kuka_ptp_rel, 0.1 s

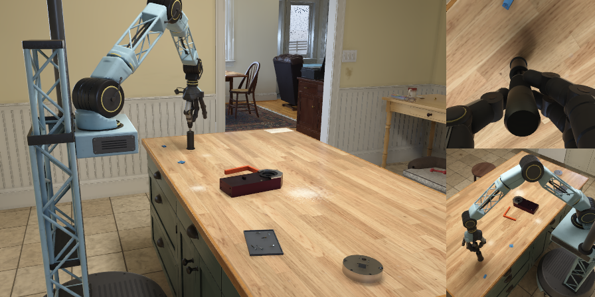R joints -37 45 17 87 -13 48 10, 558 580 929, -1 6 -100, 68 74 4, 16, tips 0 -23 175, 30 12 177, 0 17 178, -30 95 176. Torso joints 506. Camera -14 -1526 1362, 32 91 -26, 94 -33 0

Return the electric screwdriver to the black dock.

PTP_REL {A1 -0.19, A2 0.55, A3 -0.16, A4 -0.06, A5 -0.12, A6 -0.48, A7 0.14}
GRIP(2.0)
